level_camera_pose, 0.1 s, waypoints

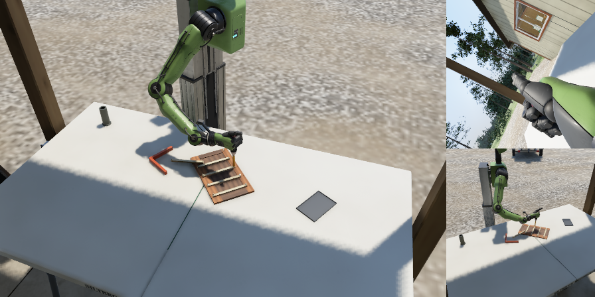R 90 986 1262, 91 -20 37, 38 1 -92, 0, tips 65 95 80, 23 34 63, 5 31 58, -11 30 58. Base. Camera 1197, -1 65 76, 100 1 0
R523747566591480537538501408000t500500500i500500500m500500500r500500500 B500500500

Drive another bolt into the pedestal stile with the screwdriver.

R521746563590476536539506408000t499501500i499504497m500506498r499503495
